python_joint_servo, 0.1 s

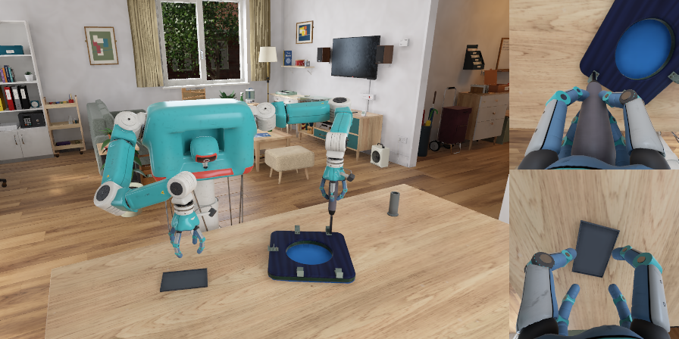R joints 47 21 -38 93 48 -111 95, 455 -129 120, 0 0 -100, 77 -64 0, 69, tips 0 -42 123, 42 0 123, 0 41 123, -41 0 123. L joints 53 89 -62 114 -90 77 3, 382 426 185, -2 0 -100, 82 -57 -2, 22, tips 0 17 122, 18 0 122, 0 -18 122, -17 0 122. Torso joints 476. Base. Camera 1447 -210 703, -91 28 -32, 30 95 -2
right.servo_j([0.819, 0.368, -0.670, 1.621, 0.834, -1.939, 1.658])
right.gripper.move(0.069)
right.move_thumb(0.000, -0.042, 0.123)
right.move_index(0.042, 0.000, 0.123)
right.move_middle(0.000, 0.041, 0.123)
right.move_ring(-0.041, 0.000, 0.123)
left.servo_j([0.930, 1.558, -1.083, 1.993, -1.565, 1.342, 0.059])
left.gripper.move(0.022)
left.move_thumb(0.000, 0.017, 0.122)
left.move_index(0.018, 0.000, 0.122)
left.move_middle(0.000, -0.018, 0.122)
left.move_ring(-0.017, 0.000, 0.122)
torso.move(0.476)
base.move(0.000, 0.000, 0.000)

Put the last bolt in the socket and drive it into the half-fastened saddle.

right.servo_j([0.820, 0.367, -0.670, 1.619, 0.834, -1.939, 1.658])
right.gripper.move(0.070)
right.move_thumb(0.000, -0.041, 0.123)
left.servo_j([0.924, 1.555, -1.087, 1.990, -1.569, 1.335, 0.051])
left.gripper.move(0.007)
left.move_thumb(0.001, -0.014, 0.098)
left.move_index(-0.025, -0.002, 0.082)
left.move_middle(0.003, 0.025, 0.081)
left.move_ring(0.024, -0.002, 0.084)
